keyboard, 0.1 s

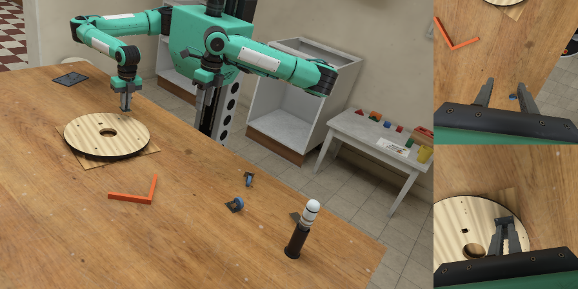R -244 661 1260, 0 100 2, 79 -1 61, 9. L 51 481 1020, 0 100 0, 50 0 86, 45. Base. Camera 752, 10 52 85, 98 -19 0

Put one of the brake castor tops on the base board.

R> d17 f3 s14 x9
